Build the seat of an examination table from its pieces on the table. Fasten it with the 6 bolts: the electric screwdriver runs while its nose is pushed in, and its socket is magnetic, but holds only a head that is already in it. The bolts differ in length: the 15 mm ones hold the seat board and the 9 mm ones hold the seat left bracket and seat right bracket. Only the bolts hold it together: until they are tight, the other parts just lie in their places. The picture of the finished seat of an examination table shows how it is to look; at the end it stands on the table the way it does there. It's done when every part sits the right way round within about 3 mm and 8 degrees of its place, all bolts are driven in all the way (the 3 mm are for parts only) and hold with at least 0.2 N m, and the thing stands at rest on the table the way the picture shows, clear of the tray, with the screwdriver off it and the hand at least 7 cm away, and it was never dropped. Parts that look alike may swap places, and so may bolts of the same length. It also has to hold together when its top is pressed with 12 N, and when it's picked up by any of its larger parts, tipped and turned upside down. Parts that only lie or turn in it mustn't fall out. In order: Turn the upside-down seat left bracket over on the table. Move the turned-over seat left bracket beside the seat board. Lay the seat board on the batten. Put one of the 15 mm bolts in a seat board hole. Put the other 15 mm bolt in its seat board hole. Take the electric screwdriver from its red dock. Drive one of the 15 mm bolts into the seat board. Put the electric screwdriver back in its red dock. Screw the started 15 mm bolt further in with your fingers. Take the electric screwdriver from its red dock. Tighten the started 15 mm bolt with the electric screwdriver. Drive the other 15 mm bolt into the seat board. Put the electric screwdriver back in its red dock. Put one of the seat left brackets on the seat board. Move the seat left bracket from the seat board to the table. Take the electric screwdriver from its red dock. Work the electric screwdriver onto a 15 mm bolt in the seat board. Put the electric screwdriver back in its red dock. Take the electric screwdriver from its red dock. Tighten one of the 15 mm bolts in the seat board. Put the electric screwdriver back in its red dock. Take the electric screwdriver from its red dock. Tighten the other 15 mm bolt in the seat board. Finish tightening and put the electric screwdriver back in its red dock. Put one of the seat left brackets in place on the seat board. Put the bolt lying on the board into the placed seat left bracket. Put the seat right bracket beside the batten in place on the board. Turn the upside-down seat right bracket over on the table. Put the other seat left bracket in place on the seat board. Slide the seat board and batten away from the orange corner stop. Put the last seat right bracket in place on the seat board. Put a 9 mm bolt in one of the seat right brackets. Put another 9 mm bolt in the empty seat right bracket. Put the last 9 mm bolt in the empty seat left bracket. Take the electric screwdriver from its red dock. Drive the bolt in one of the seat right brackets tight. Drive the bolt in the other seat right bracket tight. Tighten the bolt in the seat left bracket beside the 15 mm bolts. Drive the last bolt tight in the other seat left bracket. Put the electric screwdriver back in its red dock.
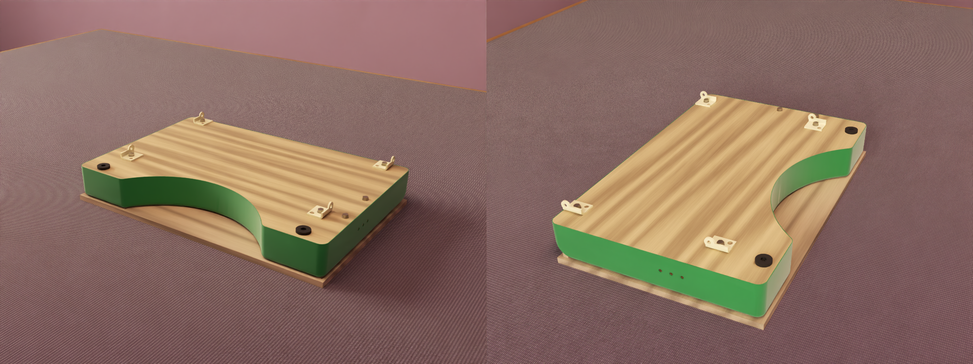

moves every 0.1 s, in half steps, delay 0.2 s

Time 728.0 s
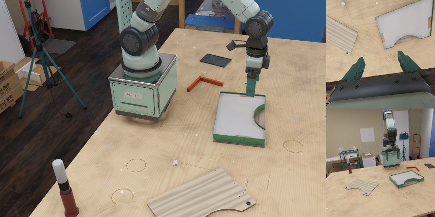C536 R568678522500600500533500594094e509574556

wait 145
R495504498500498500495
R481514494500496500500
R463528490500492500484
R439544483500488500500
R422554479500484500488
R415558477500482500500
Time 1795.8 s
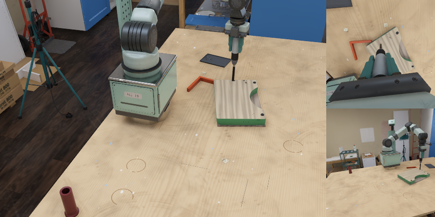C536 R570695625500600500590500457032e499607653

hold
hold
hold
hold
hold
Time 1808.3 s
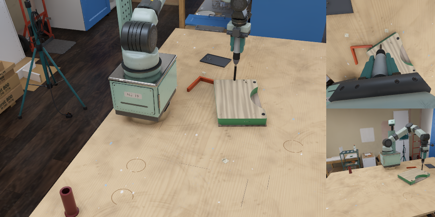C536 R573698631500600500590500457031e501610654

hold
hold
R500504500
R500502500
hold
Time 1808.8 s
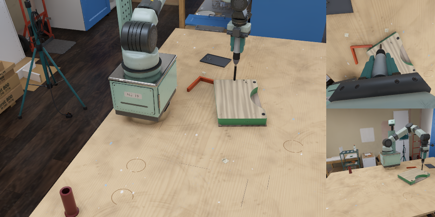C536 R573698631500600501590500457031e501610654

hold
hold
hold
hold
hold
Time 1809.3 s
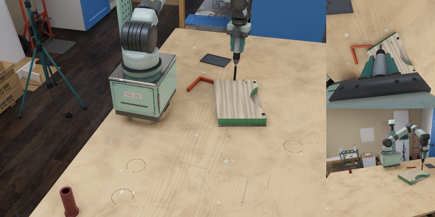C536 R573698631500600500590500457032e501610654

R500504500
R500502500
hold
hold
hold
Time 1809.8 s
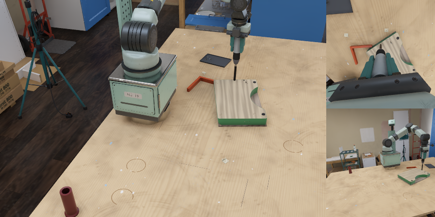C536 R573698631500600499590499457031e500610654

hold
hold
R500500500
hold
hold
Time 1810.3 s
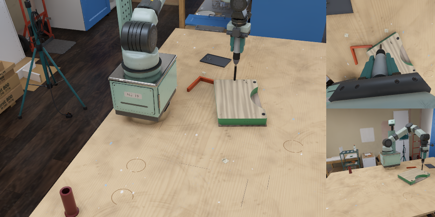C536 R573698631501600500590500457031e501610654

hold
hold
hold
hold
hold
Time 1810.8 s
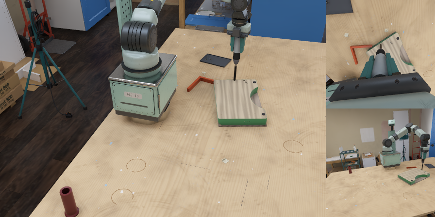C536 R573698631500600500590500457031e501610654

hold
hold
hold
hold
hold
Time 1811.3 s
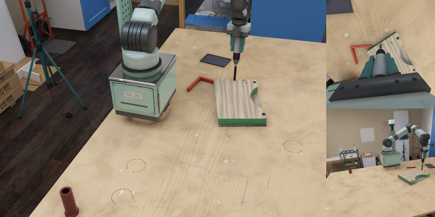C536 R573698631500600500590500457032e501610654

hold
hold
hold
R500504500
R500502500
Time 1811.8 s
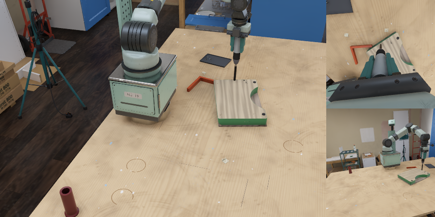C536 R573698631500600500590500457032e501610654

hold
R500502500
R502502499
hold
R500504500
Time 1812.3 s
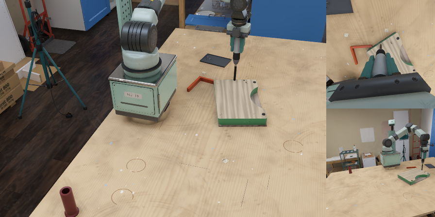C536 R573698631500600500590500457031e501610654

hold
R500500500
hold
hold
hold
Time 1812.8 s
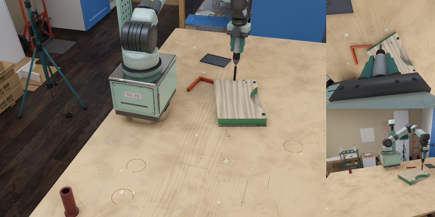C536 R573698631500600500590500457032e501610654

hold
hold
hold
hold
R500504500
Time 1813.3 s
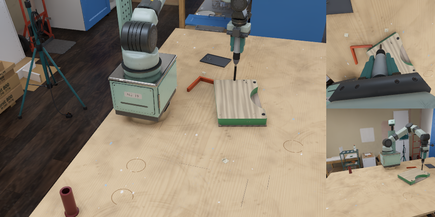C536 R573698631500600500590500457031e501610654

R500500500
R500500500
R500502500
R500502500
hold
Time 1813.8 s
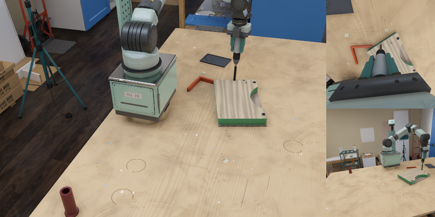C536 R573698631500600500590500457032e501610654

hold
hold
hold
R500500500
hold
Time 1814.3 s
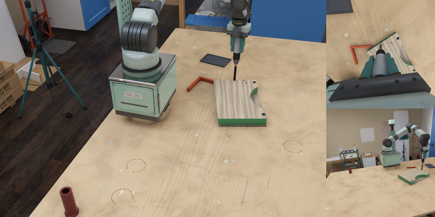C536 R573698631500600500590500457032e501610654

hold
hold
hold
hold
hold
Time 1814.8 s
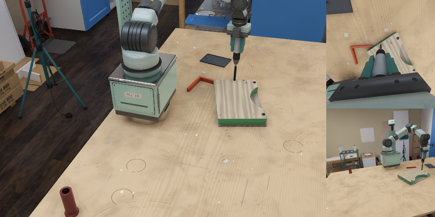C536 R573698631500600500590500457031e501610654

hold
hold
hold
hold
hold
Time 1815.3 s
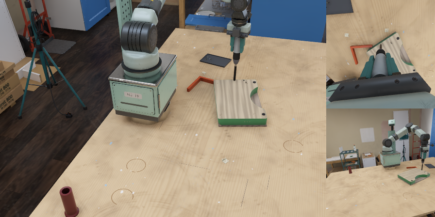C536 R573698631500600500590500457031e501609654

hold
R500502500
R500500500
R500502500
R500502500
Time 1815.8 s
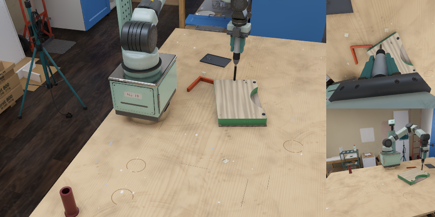C536 R573698631500600500590500457031e501610654

hold
hold
R500502500
hold
R500504500
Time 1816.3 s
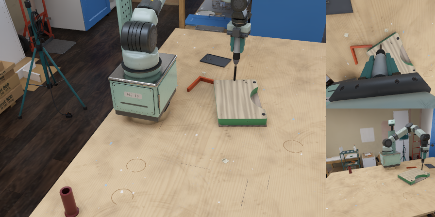C536 R573698631500600500590500457031e501610654

R500502500
R500502500
R498502501
R499504498
R498504501
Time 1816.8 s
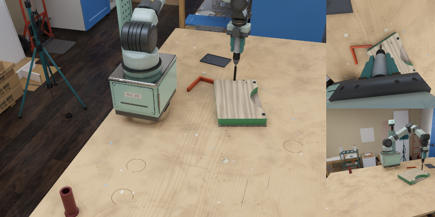C536 R573698631500600500590500457031e501610654

hold
R500502500
hold
hold
R501504502
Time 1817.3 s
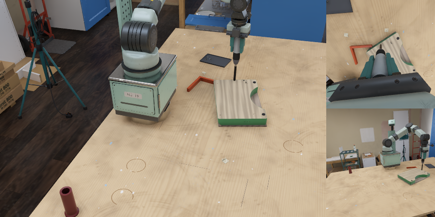C536 R573699631500600500590500457031e501610654

hold
hold
hold
R501502497
hold
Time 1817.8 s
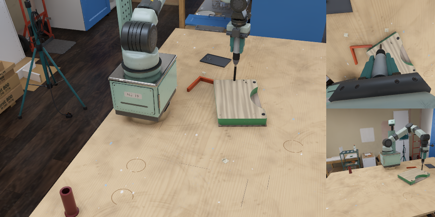C536 R573699631500600500590500457032e501610654

hold
hold
R500504500
hold
R500506500
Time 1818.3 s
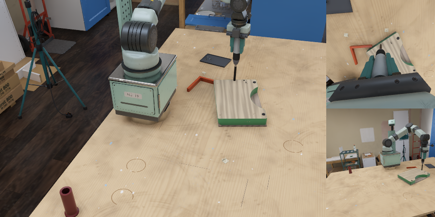C536 R573699631500600500590500457031e501610654

R501504502
hold
hold
hold
hold
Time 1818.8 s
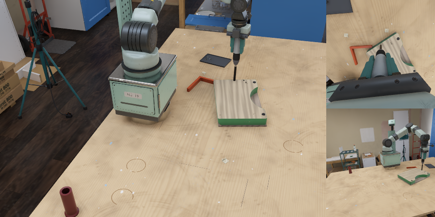C536 R573699631500600500590500457031e501610654

hold
hold
R499502498
hold
R499504498
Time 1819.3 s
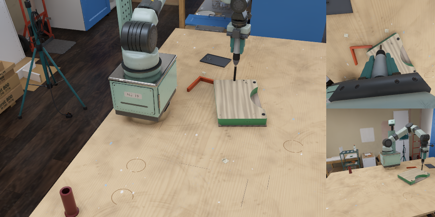C536 R573699631501600502590500457031e501609653

R500504500
hold
hold
hold
hold
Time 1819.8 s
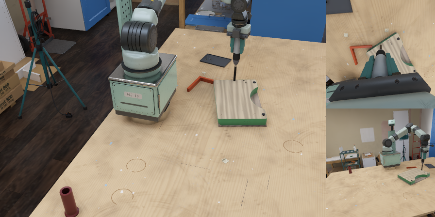C536 R573700631500600500590499457031e501610654

hold
hold
hold
hold
R500504500
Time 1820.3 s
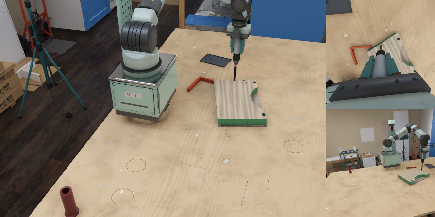C536 R573700631501600500590499457032e501610654

hold
R500500500
R500502500
R500502500
hold
